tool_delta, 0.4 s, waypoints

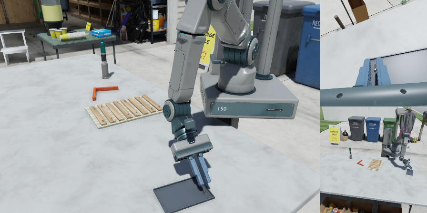R 121 511 565, 31 62 -72, -94 11 -32, 11. Base. Camera 556, 0 44 90, 100 0 0

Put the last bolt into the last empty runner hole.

R480502518501501499500 B500500500
